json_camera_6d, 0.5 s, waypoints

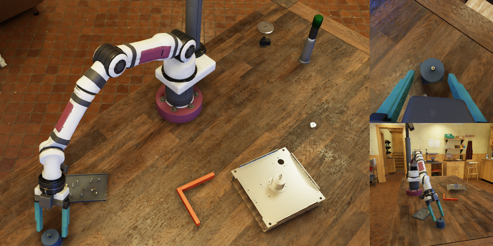R -373 299 1107, -13 91 39, -98 -19 12, 64. Camera 1880, 2 -61 -79
{"arm": {"position": [-0.373, 0.299, 1.107], "rotation": [-0.177, 0.364, -0.914, -0.976, -0.186, 0.115], "gripper": 0.064}}

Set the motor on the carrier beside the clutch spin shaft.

{"arm": {"position": [-0.378, 0.327, 1.119], "rotation": [-0.178, 0.367, -0.913, -0.976, -0.184, 0.116], "gripper": 0.064}}
